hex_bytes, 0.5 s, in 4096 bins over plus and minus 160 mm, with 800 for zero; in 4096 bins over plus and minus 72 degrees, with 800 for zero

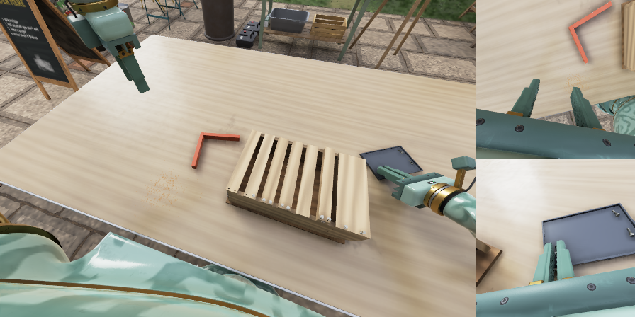R 426 440 244, -18 55 82, 98 0 21, 6. L -215 214 338, 0 100 -1, 67 -1 -74, 49. Base. Head 18 57. Camera 460, 0 84 55, 100 0 0

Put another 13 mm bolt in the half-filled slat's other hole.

8BC7EB7C67FF7F07FEF7E8008008008008008008E2800800800800800
